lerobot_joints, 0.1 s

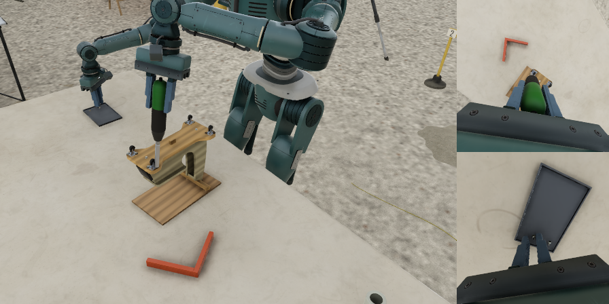R joints 28 42 -19 63 46 -86 48, 471 -470 31, 0 1 -100, 80 60 0, 15. L joints 94 41 -81 92 -100 94 -96, 548 213 354, 26 6 -96, 56 -83 10, 34. Torso joints 458. Base. Camera 899 927 800, -49 -64 -60, -79 61 0
{"right_j1.pos": 28.0, "right_j2.pos": 42.2, "right_j3.pos": -19.4, "right_j4.pos": 63.2, "right_j5.pos": 46.4, "right_j6.pos": -85.8, "right_j7.pos": 48.5, "right_grip.pos": 13, "left_j1.pos": 94.2, "left_j2.pos": 41.1, "left_j3.pos": -81.2, "left_j4.pos": 92.0, "left_j5.pos": -100.2, "left_j6.pos": 94.3, "left_j7.pos": -95.8, "left_grip.pos": 31, "t1.pos": 458.5, "forward.pos": 0.0, "left.pos": 0.0, "turn_left.pos": 0.0}

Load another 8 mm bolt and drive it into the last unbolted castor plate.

{"right_j1.pos": 28.0, "right_j2.pos": 42.2, "right_j3.pos": -19.4, "right_j4.pos": 63.2, "right_j5.pos": 46.4, "right_j6.pos": -85.8, "right_j7.pos": 48.5, "right_grip.pos": 13, "left_j1.pos": 93.2, "left_j2.pos": 45.7, "left_j3.pos": -80.8, "left_j4.pos": 100.5, "left_j5.pos": -103.1, "left_j6.pos": 91.5, "left_j7.pos": -91.5, "left_grip.pos": 0, "t1.pos": 458.5, "forward.pos": 0.0, "left.pos": 0.2, "turn_left.pos": 0.0}
